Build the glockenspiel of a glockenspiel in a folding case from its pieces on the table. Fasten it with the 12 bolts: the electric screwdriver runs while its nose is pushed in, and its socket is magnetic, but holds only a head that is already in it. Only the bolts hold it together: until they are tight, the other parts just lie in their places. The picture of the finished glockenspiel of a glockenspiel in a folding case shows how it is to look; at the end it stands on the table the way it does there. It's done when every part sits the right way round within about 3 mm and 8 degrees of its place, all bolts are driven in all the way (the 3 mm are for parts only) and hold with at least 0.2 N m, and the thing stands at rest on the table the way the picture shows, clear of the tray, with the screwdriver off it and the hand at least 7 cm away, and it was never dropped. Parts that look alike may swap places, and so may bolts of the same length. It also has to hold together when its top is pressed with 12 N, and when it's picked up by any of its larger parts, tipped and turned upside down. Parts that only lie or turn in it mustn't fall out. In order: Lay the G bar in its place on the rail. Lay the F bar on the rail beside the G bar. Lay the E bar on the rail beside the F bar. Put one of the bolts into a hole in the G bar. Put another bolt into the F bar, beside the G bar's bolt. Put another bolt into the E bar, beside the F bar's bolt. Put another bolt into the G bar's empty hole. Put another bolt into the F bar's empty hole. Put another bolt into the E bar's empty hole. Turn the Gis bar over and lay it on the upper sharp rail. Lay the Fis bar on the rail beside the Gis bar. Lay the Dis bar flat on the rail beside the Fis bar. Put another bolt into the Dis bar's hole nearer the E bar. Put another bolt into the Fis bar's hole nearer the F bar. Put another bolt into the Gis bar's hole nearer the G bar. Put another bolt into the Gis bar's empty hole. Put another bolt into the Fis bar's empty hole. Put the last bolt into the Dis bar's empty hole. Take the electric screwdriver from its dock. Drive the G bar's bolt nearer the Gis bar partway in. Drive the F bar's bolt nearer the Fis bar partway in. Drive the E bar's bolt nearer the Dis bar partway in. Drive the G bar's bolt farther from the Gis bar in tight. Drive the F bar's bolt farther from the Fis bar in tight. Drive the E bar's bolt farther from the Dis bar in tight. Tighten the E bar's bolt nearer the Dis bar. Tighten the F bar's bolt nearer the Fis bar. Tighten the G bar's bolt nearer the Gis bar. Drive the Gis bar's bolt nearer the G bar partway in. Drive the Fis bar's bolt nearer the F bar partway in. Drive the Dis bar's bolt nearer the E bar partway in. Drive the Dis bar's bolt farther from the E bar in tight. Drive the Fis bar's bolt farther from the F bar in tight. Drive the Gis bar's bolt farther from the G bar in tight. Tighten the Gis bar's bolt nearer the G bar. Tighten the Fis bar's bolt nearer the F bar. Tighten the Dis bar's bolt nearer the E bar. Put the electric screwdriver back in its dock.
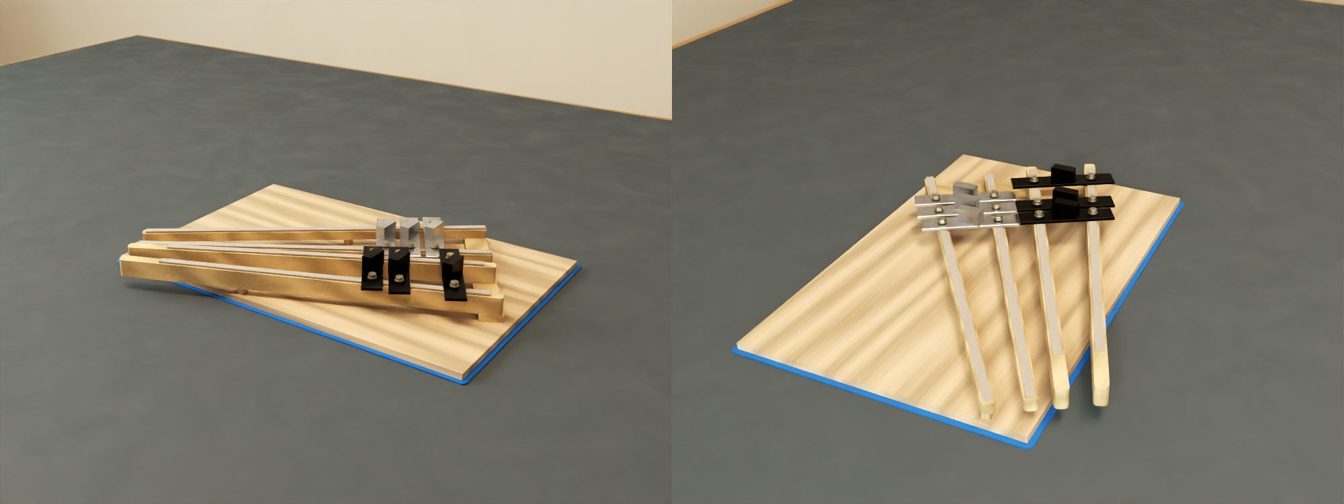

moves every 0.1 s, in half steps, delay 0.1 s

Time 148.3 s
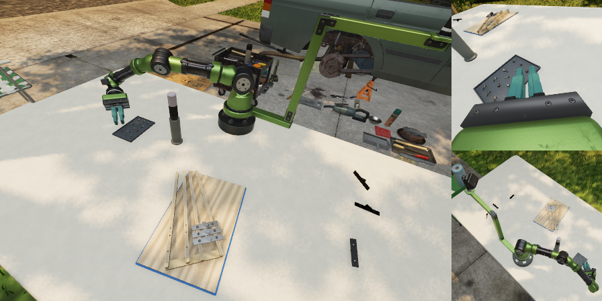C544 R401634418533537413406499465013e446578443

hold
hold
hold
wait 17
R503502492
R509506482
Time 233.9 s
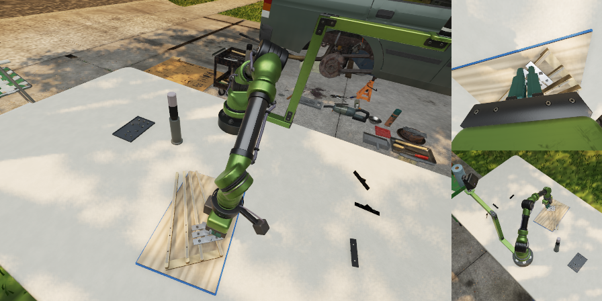C544 R505634308492600502463499407010e529545375

R495474506501502498503
R486472517
R475468531500504500500
R465468548500506500500
R455466561500506500500
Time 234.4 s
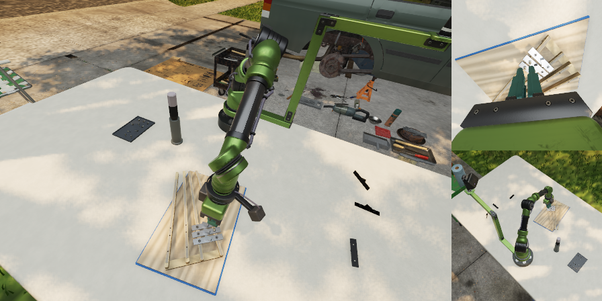C544 R501627313493600503460500408013e528540378

R449464569500506500500
R446462572500508500500
R447464571500510500500
R449466569500510500500
R450466567501508498500
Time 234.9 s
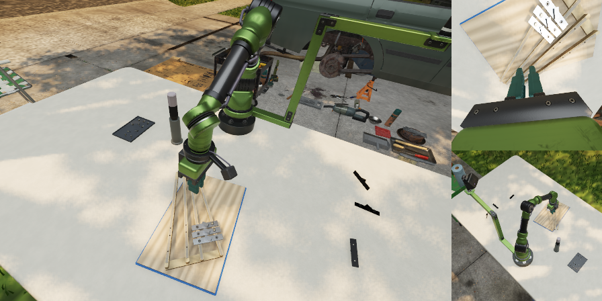C544 R487617332493600502454499411013e524527391

R450466567501508498500
R449466569500510500500
R450464567500510500500
R450464567498510499500
R449464569500512497500
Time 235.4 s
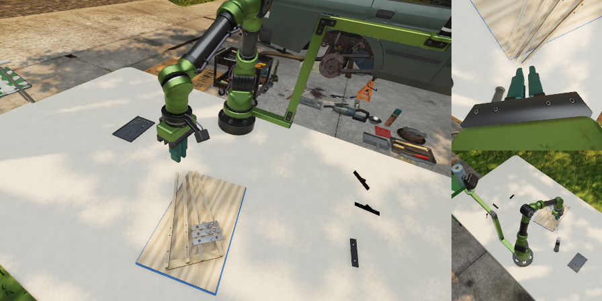C544 R473607350494600502446499416013e520519404

R449464569501512498500
R449466569500512500500
R447466571500512500500
R447464571501512498500
R447464571500512500500
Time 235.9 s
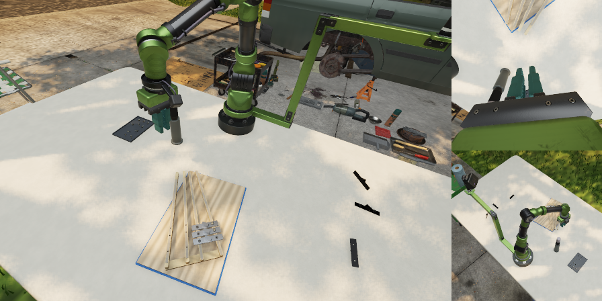C544 R459598370496600502437499422013e516514416

R449466569498512499500
R449470569498514499500
R447476568500514500500
R449488569501512498500
R450502567501512498500
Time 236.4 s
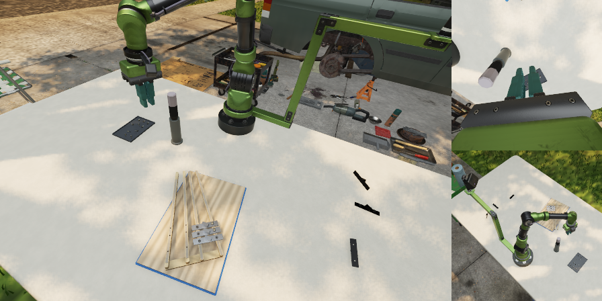C544 R445590389497600501428499431013e514513422

R453522563498512499500
R456540559498512499500
R458556556500510500500
R459568552500508500500
R459574552500508500500
